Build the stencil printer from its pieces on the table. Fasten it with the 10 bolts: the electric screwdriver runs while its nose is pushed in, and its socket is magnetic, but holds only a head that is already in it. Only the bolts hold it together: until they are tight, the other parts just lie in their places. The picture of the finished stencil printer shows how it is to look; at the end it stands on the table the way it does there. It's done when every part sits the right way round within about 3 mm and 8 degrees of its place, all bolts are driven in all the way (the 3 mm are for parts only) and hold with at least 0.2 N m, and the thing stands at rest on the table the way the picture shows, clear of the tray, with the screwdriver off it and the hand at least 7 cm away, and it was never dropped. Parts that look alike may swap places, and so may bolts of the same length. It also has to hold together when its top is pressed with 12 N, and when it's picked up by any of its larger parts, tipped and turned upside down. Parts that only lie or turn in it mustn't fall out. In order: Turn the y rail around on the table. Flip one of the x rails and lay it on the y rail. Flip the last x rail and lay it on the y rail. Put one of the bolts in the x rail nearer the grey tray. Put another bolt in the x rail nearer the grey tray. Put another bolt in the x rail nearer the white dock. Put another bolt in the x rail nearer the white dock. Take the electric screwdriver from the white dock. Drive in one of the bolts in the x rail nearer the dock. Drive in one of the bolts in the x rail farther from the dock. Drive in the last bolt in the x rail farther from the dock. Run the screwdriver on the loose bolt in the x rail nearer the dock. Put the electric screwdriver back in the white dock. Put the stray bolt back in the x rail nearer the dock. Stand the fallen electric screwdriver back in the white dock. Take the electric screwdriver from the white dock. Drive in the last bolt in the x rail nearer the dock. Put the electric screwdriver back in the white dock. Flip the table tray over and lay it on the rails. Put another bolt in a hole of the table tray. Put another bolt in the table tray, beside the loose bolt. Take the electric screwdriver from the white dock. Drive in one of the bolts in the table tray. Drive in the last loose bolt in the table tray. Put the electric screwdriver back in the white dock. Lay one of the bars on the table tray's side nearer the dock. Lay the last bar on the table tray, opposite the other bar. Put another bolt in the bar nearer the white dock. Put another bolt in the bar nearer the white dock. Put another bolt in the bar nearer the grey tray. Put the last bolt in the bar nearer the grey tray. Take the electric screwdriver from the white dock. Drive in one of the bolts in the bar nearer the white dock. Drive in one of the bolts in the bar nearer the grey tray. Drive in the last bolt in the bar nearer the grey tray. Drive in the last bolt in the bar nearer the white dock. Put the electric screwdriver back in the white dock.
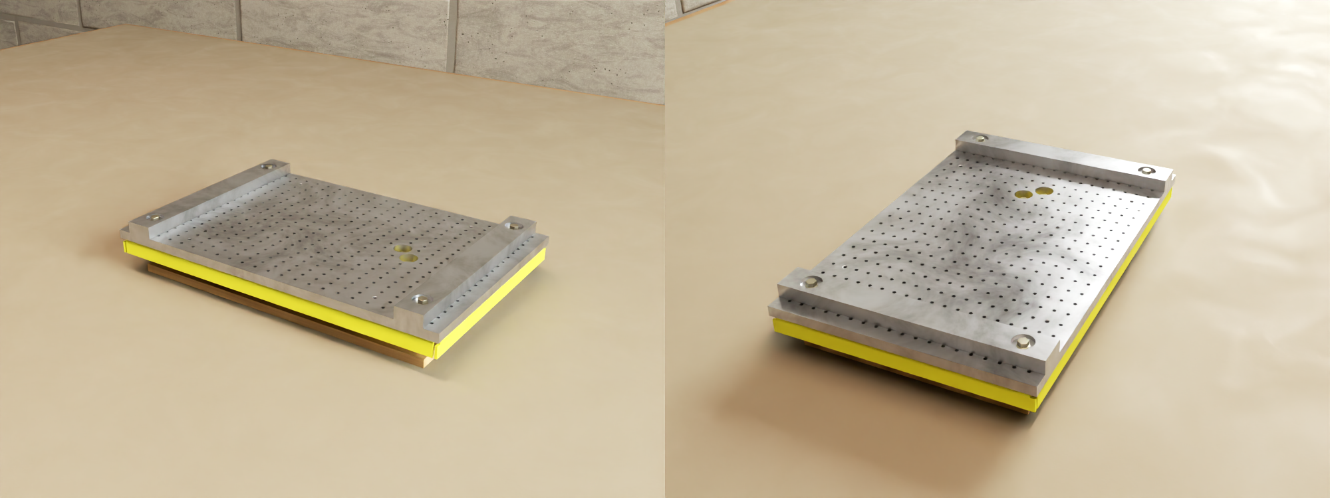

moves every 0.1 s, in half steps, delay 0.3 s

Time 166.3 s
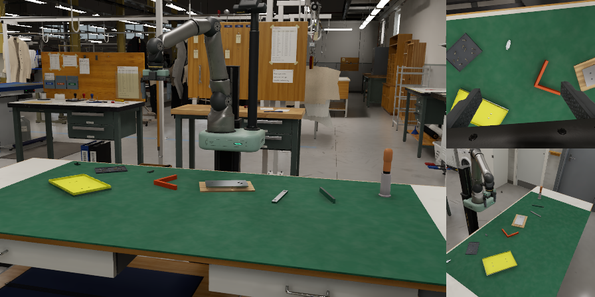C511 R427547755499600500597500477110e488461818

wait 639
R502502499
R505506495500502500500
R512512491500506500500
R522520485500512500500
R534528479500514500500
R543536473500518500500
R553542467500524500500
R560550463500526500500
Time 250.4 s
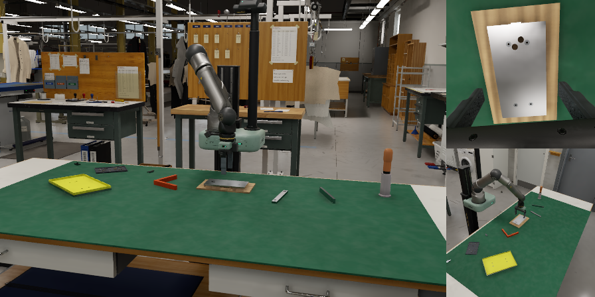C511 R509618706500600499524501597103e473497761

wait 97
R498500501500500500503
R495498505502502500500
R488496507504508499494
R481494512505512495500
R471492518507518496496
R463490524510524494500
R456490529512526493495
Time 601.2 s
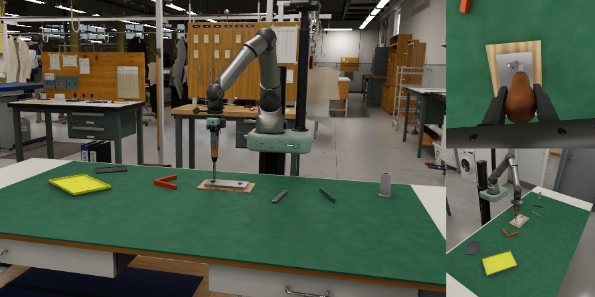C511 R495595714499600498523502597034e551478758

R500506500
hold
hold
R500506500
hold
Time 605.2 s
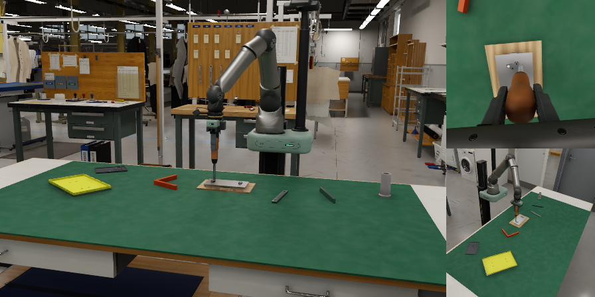C511 R495597714499600499523502597034e550479757

R500510500500502498500
hold
R502510500
hold
hold
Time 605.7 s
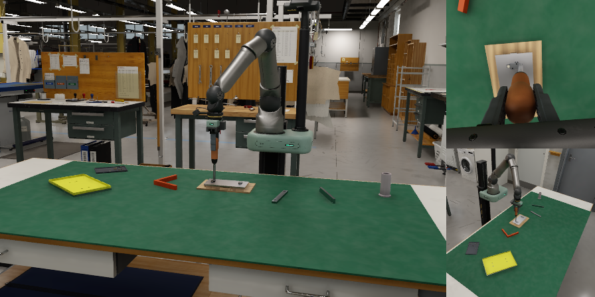C511 R495597714500600499523501597034e550479757

hold
hold
hold
hold
hold
hold
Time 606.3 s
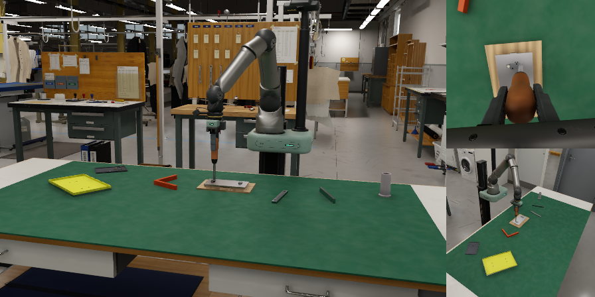C511 R495597714499600499523501597034e550479757

hold
hold
hold
hold
R502508500
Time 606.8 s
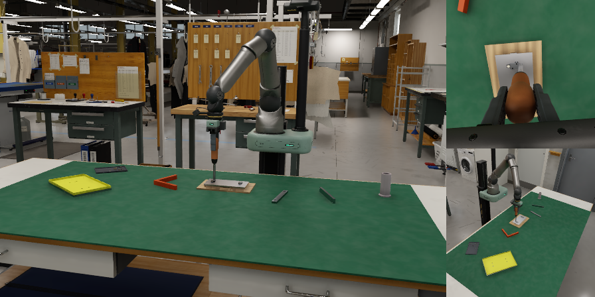C511 R495597714499600499523501597034e550479757

R502504500
R502502500500500500500
R503498503498500501500
R506498508493500504500
R509500514488500507500
R512502517486500509500
R512502519486500509500
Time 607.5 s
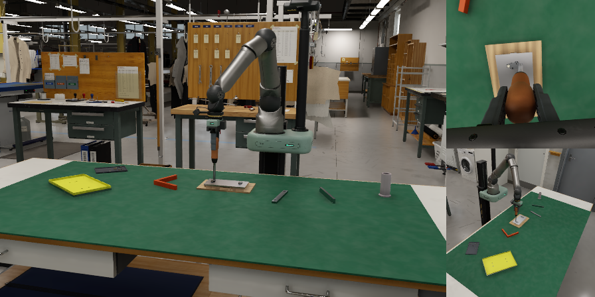C511 R496596714499600498523502597034e551478758

R512502519486500509500
R512504517484500508500
R512506517484500508500
R512506517486500509500
R512506517486500509500
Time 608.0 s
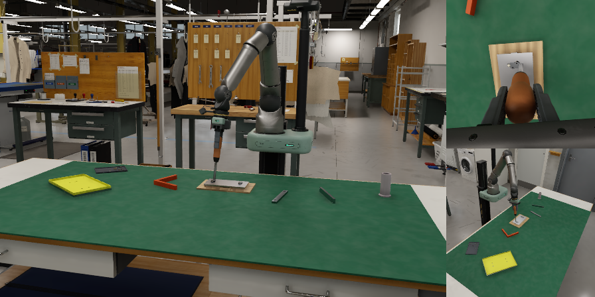C511 R499596719490598484522518596034e552472768

R510506517488500507500
R509506514490500506500
R509508514491500504500
R507506516491500504500
R505502512495498503500
